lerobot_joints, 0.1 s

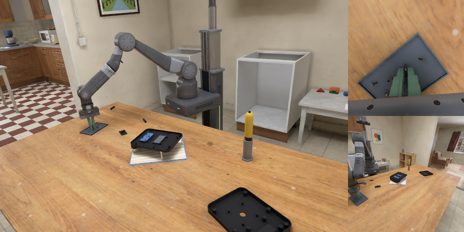R joints 5 66 58 6 56 -96, 693 -102 16, 1 9 -100, 100 -4 1, 6. Torso joints 449. Base. Camera 931 1305 630, -46 -79 -40, -85 53 -8
{"j1.pos": 4.9, "j2.pos": 66.0, "j3.pos": 58.5, "j4.pos": 5.6, "j5.pos": 55.6, "j6.pos": -95.9, "grip.pos": 6, "t1.pos": 448.9, "forward.pos": 0.0, "left.pos": 0.0, "turn_left.pos": 0.0}

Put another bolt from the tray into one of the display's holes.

{"j1.pos": 4.9, "j2.pos": 65.2, "j3.pos": 58.6, "j4.pos": 5.2, "j5.pos": 56.4, "j6.pos": -95.7, "grip.pos": 4, "t1.pos": 448.8, "forward.pos": 0.0, "left.pos": 0.0, "turn_left.pos": 0.0}
